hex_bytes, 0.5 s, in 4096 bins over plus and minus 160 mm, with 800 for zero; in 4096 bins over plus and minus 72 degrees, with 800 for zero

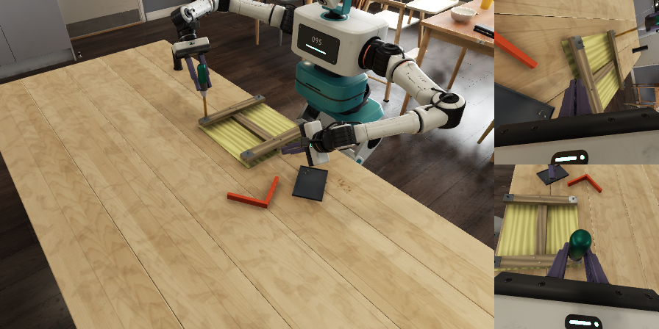R -163 658 1211, 30 77 -56, -88 0 -47, 32. L 127 764 960, -51 64 58, -24 -75 62, 2. Base. Camera 839, 0 65 76, 100 1 0

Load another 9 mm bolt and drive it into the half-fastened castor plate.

7FF7ED815800800800FFF7BC9848E56B58E7C1AFFF800800800
